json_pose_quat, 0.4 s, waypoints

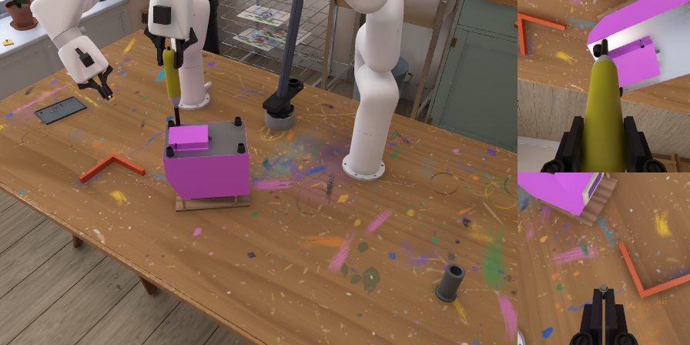R 418 -324 226, 1 64 -77, 90 -34 -27, 2. L 387 -88 388, 27 6 -96, -26 97 -2, 33. Camera 1132 648 928, -63 -41 -66, -55 84 1
{"right": {"position": [0.418, -0.324, 0.226], "rotation": [0.285, -0.799, -0.497, -0.185], "gripper": 0.002}, "left": {"position": [0.387, -0.088, 0.388], "rotation": [0.139, -0.131, 0.982, 0.010], "gripper": 0.033}}

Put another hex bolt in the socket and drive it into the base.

{"right": {"position": [0.423, -0.285, 0.237], "rotation": [0.272, -0.668, -0.642, -0.260], "gripper": 0.000}, "left": {"position": [0.387, -0.088, 0.380], "rotation": [0.136, -0.137, 0.981, 0.007], "gripper": 0.000}}
